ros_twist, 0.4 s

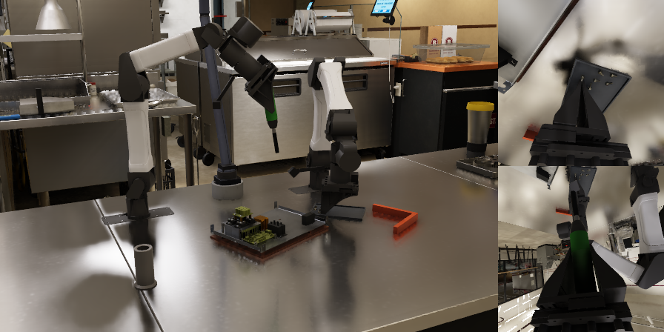R 233 39 1069, 28 69 -67, -93 37 0, 30. L 286 180 775, -2 0 -100, -83 56 2, 1. Camera 1538 -589 1307, -89 38 -26, 40 92 -2

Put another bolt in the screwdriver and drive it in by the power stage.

right_twist: {linear: {x: 0.000, y: 0.000, z: 0.000}, angular: {x: 0.00, y: 0.00, z: 0.00}}
right_gripper: {position: 0.020}
left_twist: {linear: {x: 0.001, y: 0.001, z: 0.015}, angular: {x: 0.00, y: 0.00, z: 0.00}}
left_gripper: {position: 0.000}
